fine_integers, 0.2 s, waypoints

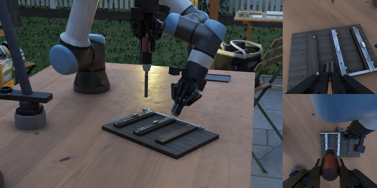R 367 101 1029, 1 1 -100, 87 -50 0, 31. L 473 75 835, -34 -40 -85, -76 64 0, 2. Camera 687 -1263 1324, -23 92 -31, 97 24 0
36658,10108,102929,-27128,-15732,-246,3118,47320,7525,83456,11072,-23771,3088,164

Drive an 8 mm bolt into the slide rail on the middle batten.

40777,14230,104929,-27036,-15682,-194,996,48288,16015,85456,8862,-19053,5243,0
